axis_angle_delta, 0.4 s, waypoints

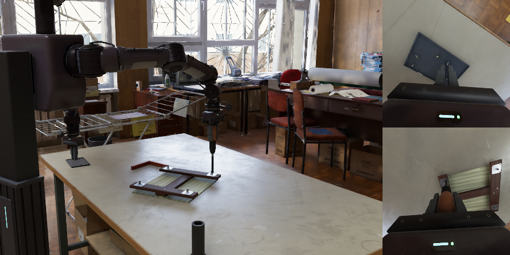R 616 -377 212, 0 0 -100, -100 0 0, 34. L 465 398 26, 0 0 -100, -3 100 0, 7. Base. Camera -931 -1360 651, 80 57 -21, 58 -82 0

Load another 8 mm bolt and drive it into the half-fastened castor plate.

right position: 0.0 0.0 0.3; gripper: 0.1
left position: 0.1 0.0 0.1; rotation: 0.16 -0.30 -0.94 0.1; gripper: 0.9
base: 0.0 0.0 0.0
